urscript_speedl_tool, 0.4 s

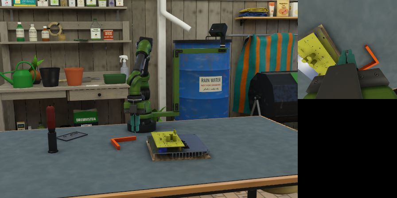R -67 394 1477, 0 100 -6, -99 1 15, 8. Camera 510, 0 17 99, 100 1 0

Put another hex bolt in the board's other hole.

speedl(in_tool([0.020, -0.196, 0.035, 0.06, 0.37, -0.40]), a=5)
rq_move(254)
